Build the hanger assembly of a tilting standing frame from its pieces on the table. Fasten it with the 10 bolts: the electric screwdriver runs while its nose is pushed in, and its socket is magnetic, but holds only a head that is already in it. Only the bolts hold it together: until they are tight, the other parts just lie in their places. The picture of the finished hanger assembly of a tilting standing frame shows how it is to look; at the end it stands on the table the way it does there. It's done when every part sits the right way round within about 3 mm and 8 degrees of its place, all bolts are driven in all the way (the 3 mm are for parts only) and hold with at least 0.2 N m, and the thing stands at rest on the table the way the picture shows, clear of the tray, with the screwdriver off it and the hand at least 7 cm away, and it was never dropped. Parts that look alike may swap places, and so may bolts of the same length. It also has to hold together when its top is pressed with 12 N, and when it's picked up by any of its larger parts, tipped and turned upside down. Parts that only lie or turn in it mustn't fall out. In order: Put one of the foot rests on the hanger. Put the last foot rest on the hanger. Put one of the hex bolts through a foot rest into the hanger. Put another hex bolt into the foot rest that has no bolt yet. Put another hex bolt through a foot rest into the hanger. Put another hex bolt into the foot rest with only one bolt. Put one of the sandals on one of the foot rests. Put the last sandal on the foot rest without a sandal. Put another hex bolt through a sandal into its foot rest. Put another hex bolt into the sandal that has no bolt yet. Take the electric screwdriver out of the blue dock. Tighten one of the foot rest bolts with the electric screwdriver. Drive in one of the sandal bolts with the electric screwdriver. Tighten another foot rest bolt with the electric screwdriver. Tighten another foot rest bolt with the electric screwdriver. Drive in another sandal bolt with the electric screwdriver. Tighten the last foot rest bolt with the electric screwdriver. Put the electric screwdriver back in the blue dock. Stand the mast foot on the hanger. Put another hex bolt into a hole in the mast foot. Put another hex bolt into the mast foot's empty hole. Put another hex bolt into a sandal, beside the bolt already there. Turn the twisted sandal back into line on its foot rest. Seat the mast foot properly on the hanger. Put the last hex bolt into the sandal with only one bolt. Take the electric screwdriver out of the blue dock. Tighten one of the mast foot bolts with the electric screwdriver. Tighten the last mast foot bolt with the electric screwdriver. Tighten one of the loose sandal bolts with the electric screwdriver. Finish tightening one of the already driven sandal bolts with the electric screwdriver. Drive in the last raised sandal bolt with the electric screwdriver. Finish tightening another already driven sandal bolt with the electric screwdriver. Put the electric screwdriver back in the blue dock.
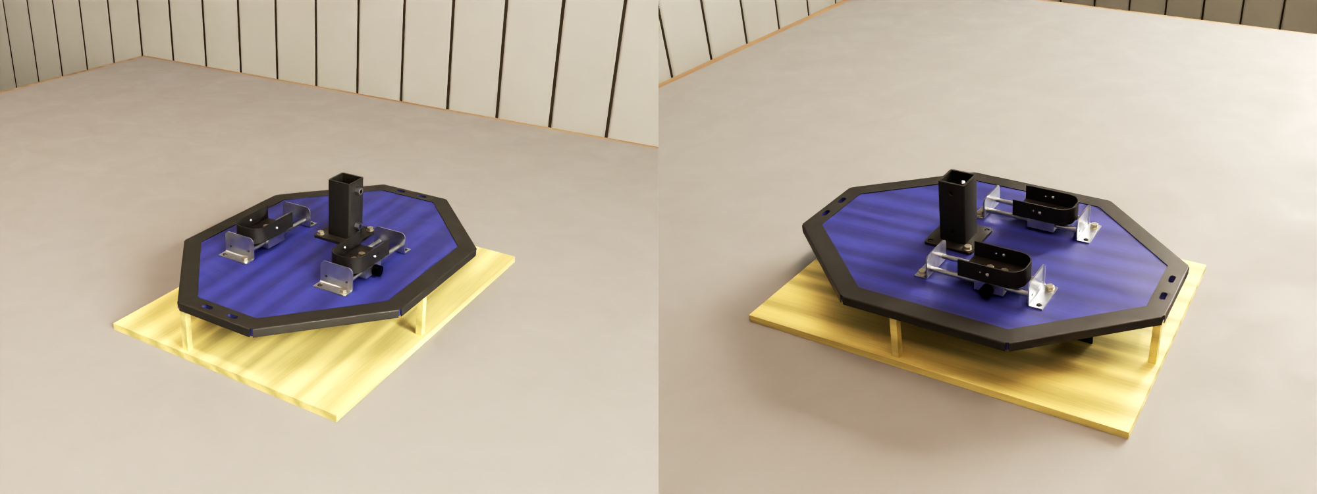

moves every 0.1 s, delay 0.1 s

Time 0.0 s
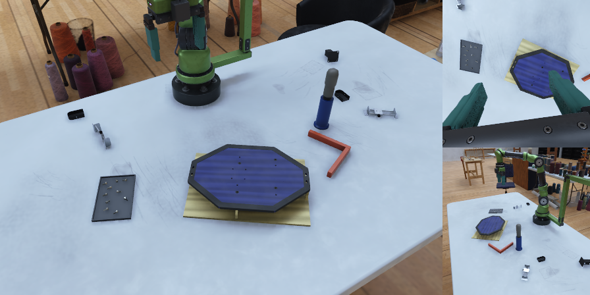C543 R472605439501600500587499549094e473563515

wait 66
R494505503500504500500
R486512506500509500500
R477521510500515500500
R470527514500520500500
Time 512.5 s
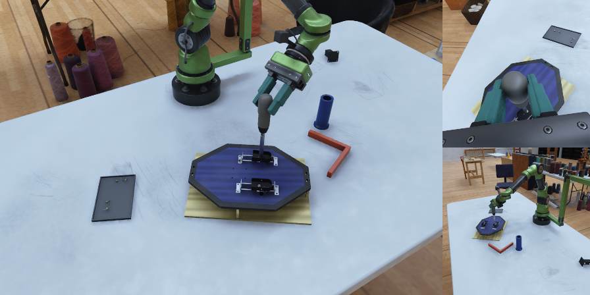C543 R520636428444559442428500569034e502569511

R498501502
R499501501
R500501500
R501502500
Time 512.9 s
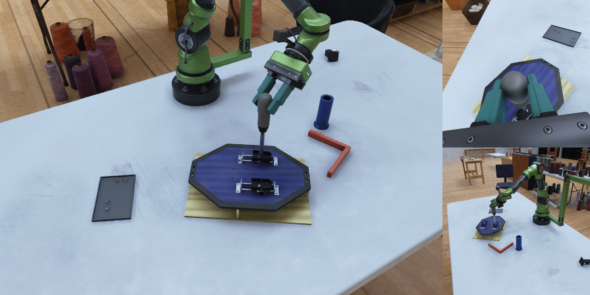C543 R520636429444559441428501569034e502569511

hold
hold
hold
hold
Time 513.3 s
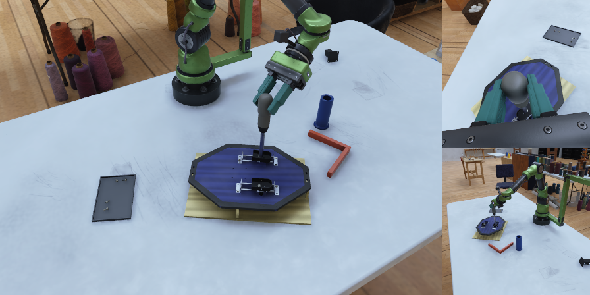C543 R520636429444559441428500569034e502569511

hold
hold
hold
R499500500
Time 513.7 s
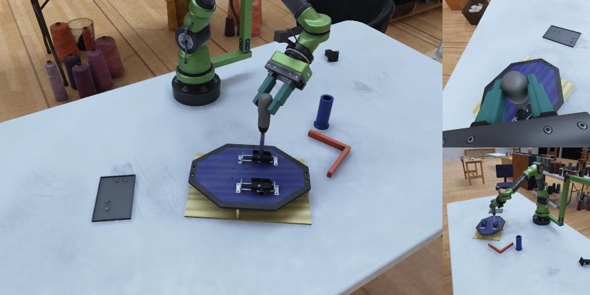C543 R520636429444559441428500569034e502569511

R499499500
R500499499
R501500498
hold
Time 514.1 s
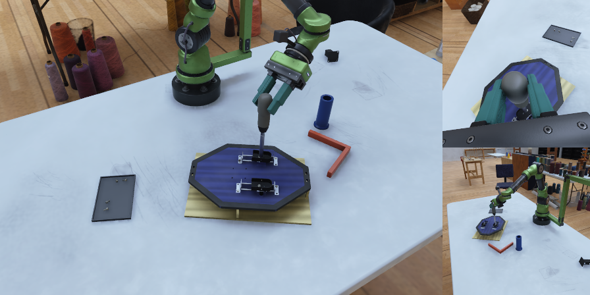C543 R520636428444559442428500569034e502569511

R501501499
R499501499
R497501499
R496501500
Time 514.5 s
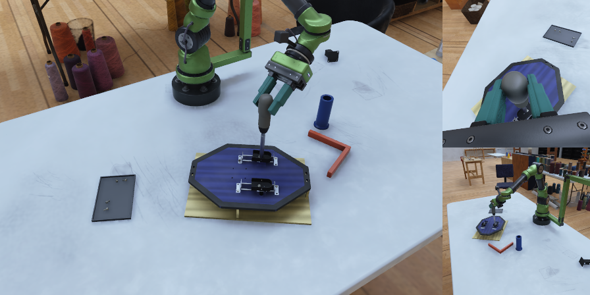C543 R520636428444559442428500569034e502569511

R497501502
R499501504
R501501504
R502501503
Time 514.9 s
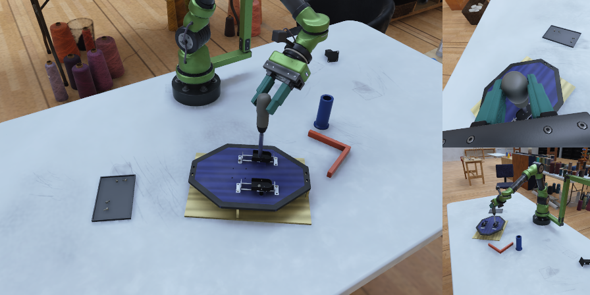C543 R520636429444559441428501569034e501569511

R503501502
R504501500
R503501499
R502501498
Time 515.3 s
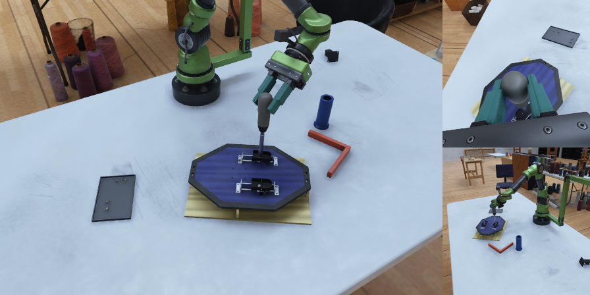C543 R521636429444558441428500569034e502569511

R500501498
R497502500
hold
hold
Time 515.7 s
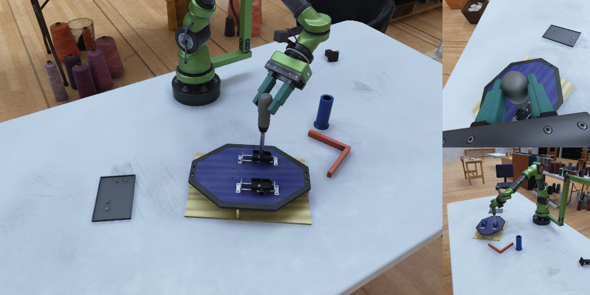C543 R520636429444559442428500569034e502569511

R500502500
hold
hold
hold
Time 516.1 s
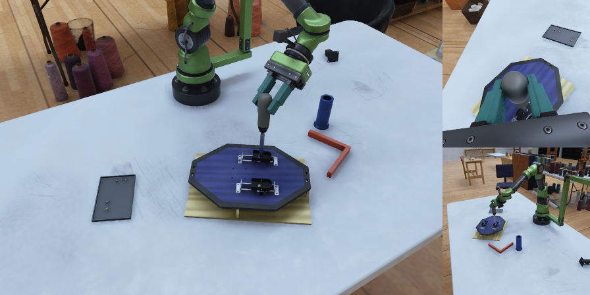C543 R520636429444559441428500569034e502569511

hold
hold
hold
hold
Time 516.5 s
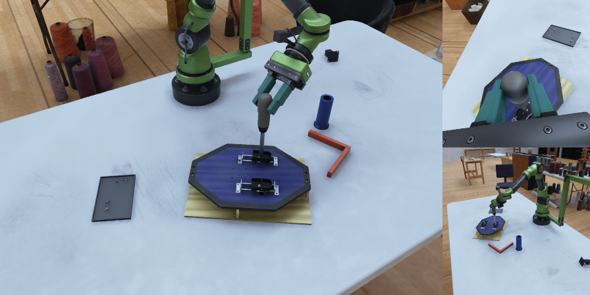C543 R520636429444559441428500569034e502569511

R500501499
R499499499
R499499499
R500499499
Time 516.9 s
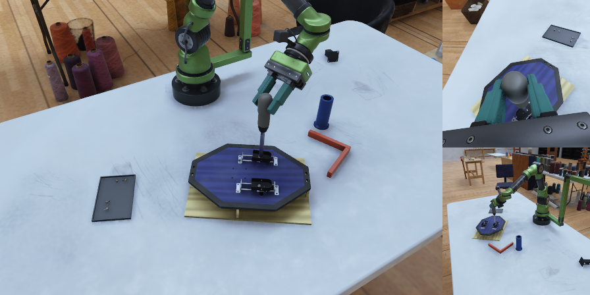C543 R520636429444559442428500569034e502569511

R501500499
R502500499
hold
R500501501
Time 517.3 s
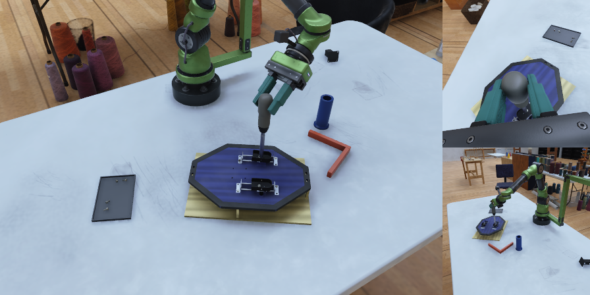C543 R521636428444559442428500569034e502569511

R499501502
R498501503
R497501502
R497501500
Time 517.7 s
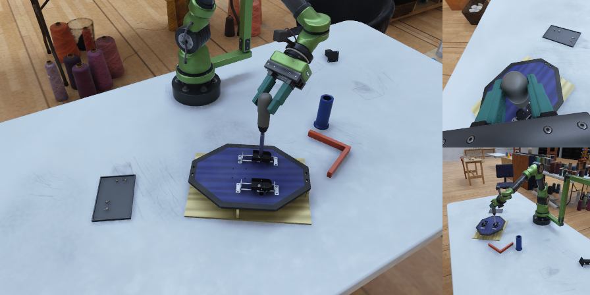C543 R520636429444559441428501569034e501569512

R498501498
R499501497
R500501496
R501501497
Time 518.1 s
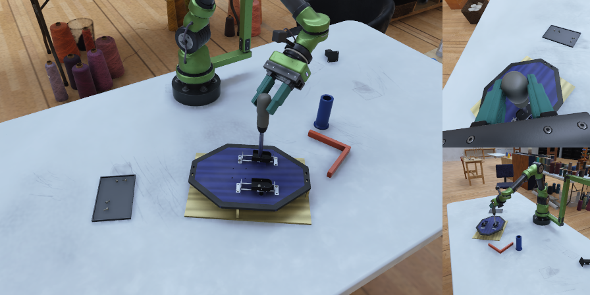C543 R520636428444559442428500569034e501569511

R503501499
R503501501
R502501502
R498502502
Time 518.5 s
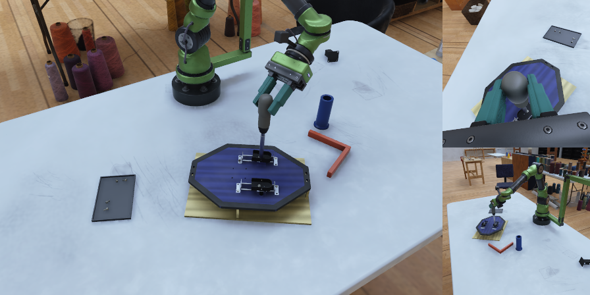C543 R520636428444558441428500569034e502569511

hold
hold
hold
hold
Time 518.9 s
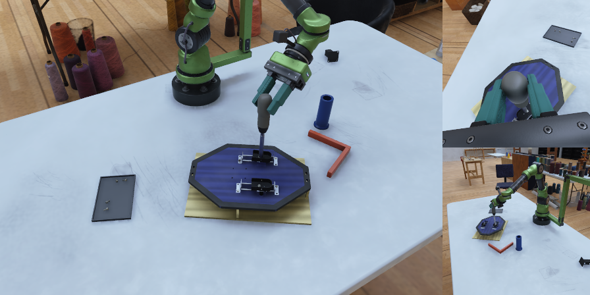C543 R520636428444559441428501569034e502569511

R500502501
hold
hold
hold
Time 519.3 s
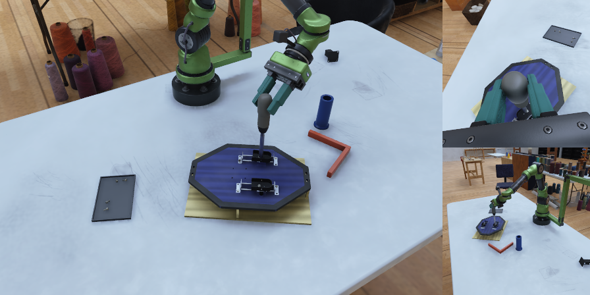C543 R520636428444558441428501569034e502569511

hold
hold
R500501501
R500499501
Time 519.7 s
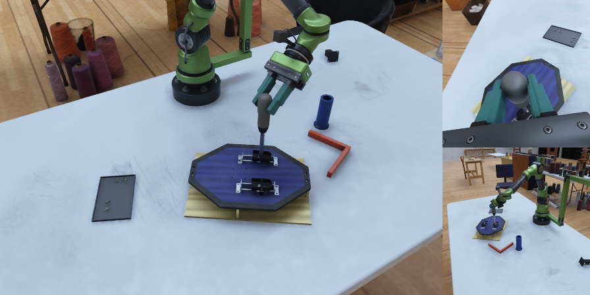C543 R520636428444558441428501569034e502569511

R500499500
R501499499
hold
R502500499
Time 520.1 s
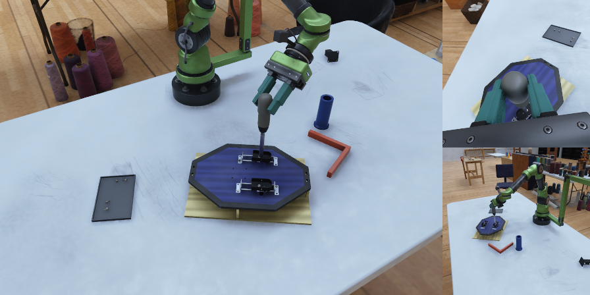C543 R520636428444559442428500569034e502569511

R501500498
R499501499
R497501500
R496501502
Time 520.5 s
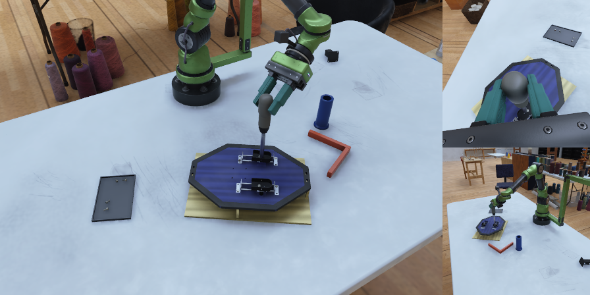C543 R520636428444559442428500569034e502569511

R498501503
R500501503
R502502503
R503502502
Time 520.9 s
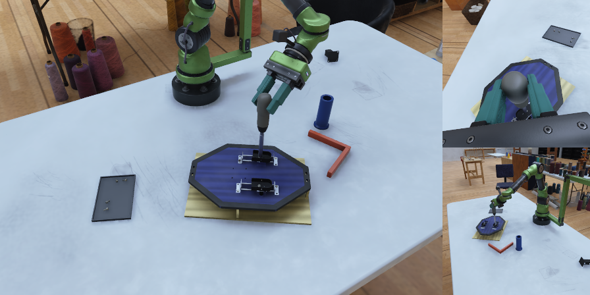C543 R520636429444559441428501569034e501569512

R503502501
R503502499
R502502497
R500501497
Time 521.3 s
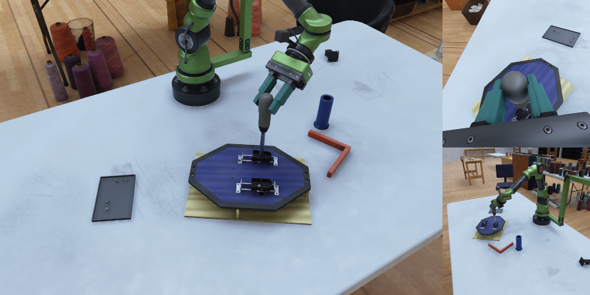C543 R521636429444558442428500569034e502569511

hold
R498501501
hold
hold
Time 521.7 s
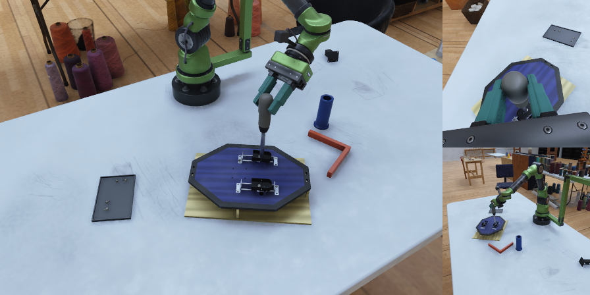C543 R521636429444559441428500569034e502569511

hold
hold
R500502500
hold
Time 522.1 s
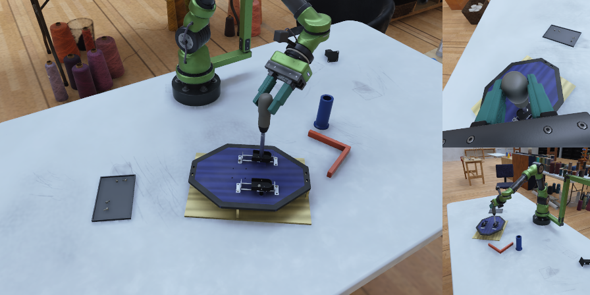C543 R521636429444559441428500569034e502569511

hold
hold
hold
hold
R499501500
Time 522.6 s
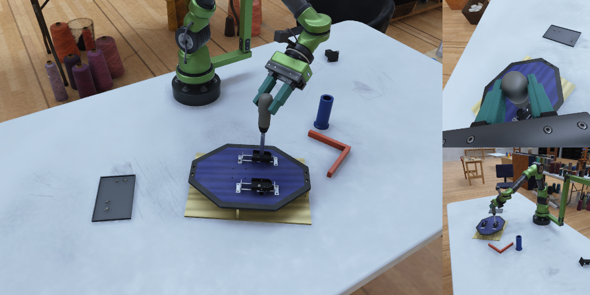C543 R521636429444559441428500569034e502569511

R498499500
R498499500
R499499499
R501499499
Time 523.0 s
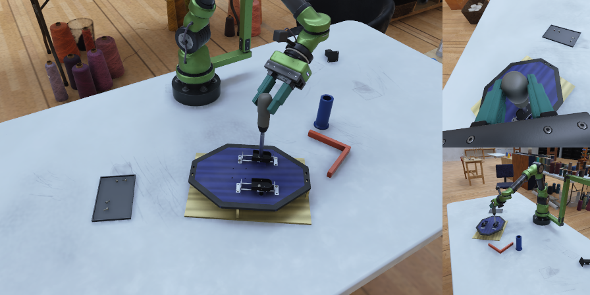C543 R520636429444559442428500569034e502569511

R502500499
R501500500
R500501502
R499501503
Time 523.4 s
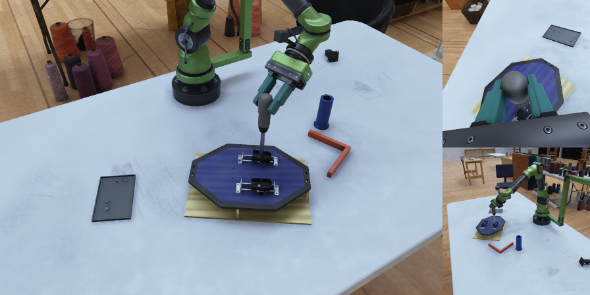C543 R520636428444559442428500569034e502569511

R498501502
R497501501
R497501499
R498501498
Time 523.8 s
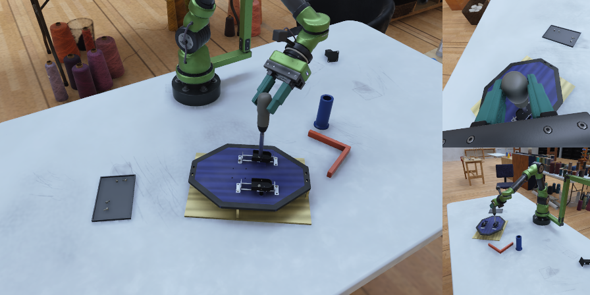C543 R520636429444559441428501569034e501569512

R499501497
R500501497
R501501498
R502501499
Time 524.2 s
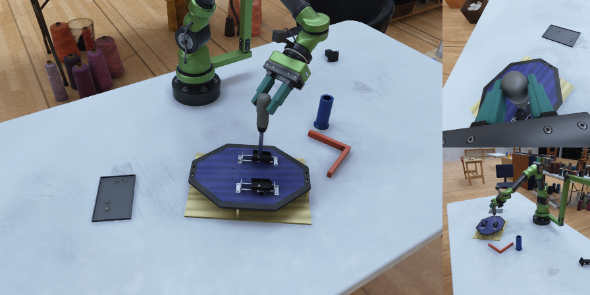C543 R520636428444560442428500569034e501569511

R503501500
R501501501
R498501501
hold
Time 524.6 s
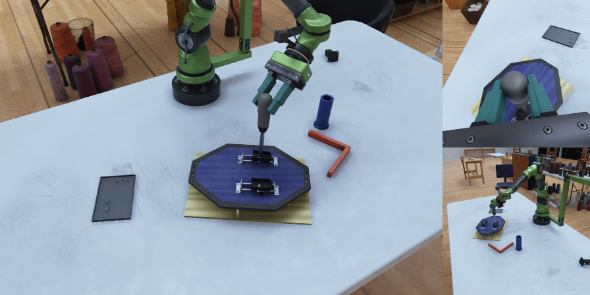C543 R520636429444559442428500569034e502569511

R500500500
R501501500
R501502500
hold
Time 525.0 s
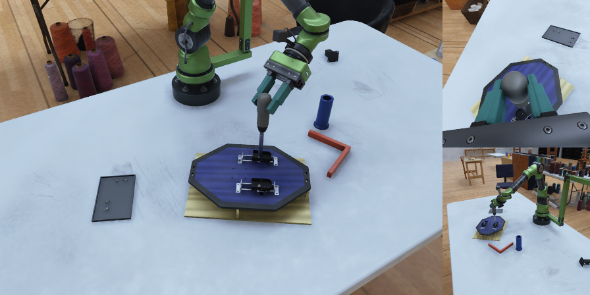C543 R520636429444559442428500569034e502569511

hold
hold
hold
hold
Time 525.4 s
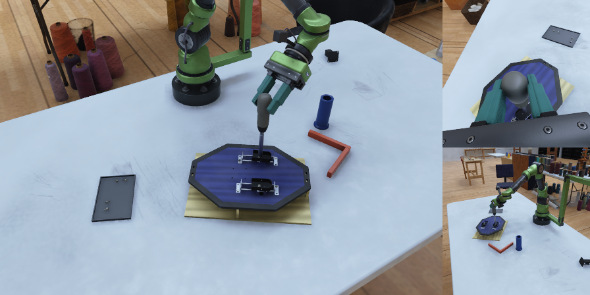C543 R520636429444559442428500569034e502569511

hold
R500503500
R501504500
R501504500
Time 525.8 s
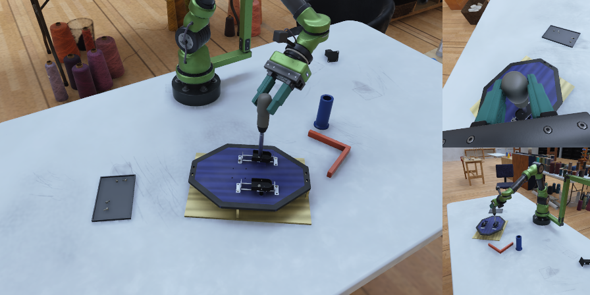C543 R520636429444559442428500569034e502569511

hold
hold
hold
R501502501
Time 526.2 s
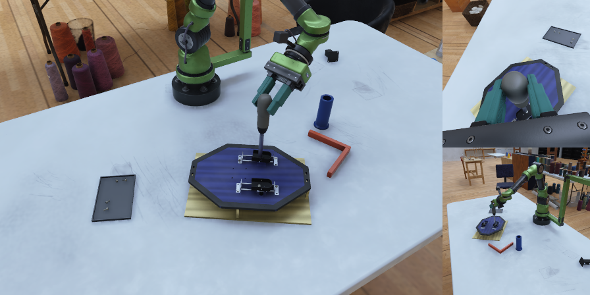C543 R520636429444557441428500569034e502569511

R501501501
R501501501
hold
hold
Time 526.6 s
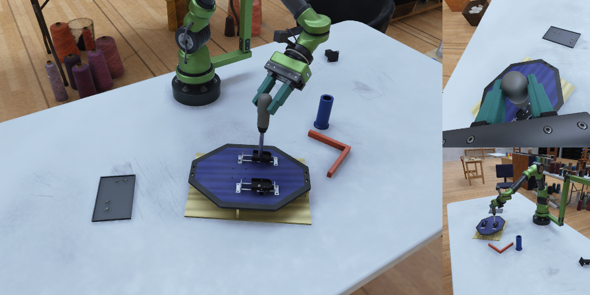C543 R520636429444558441428500569034e502569511

R500501500
hold
hold
hold
